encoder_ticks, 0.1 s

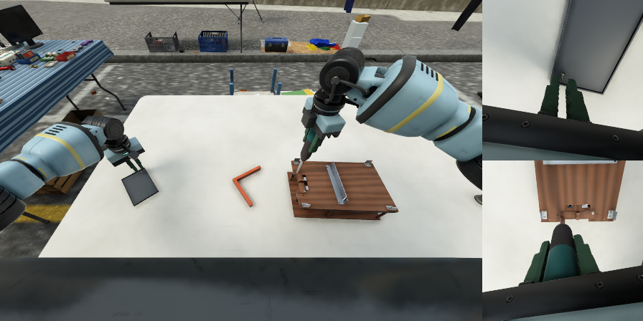R joints 99 38 -73 97 -98 102 -44, 514 -204 238, 0 -1 -100, -98 -18 0, 33. L joints 82 45 -73 61 74 -78 56, 571 420 40, 0 0 -100, -67 75 0, 11. Torso joints 457. Base. Camera 158 0 606, 62 0 -78, 0 -100 0
3178,2485,1221,3150,935,3205,1547,33,2981,2563,1220,2747,2893,1165,2690,11,457,0,0,2048

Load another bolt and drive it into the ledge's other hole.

3176,2486,1221,3150,933,3204,1553,0,2981,2563,1220,2747,2893,1165,2690,11,457,0,0,2048
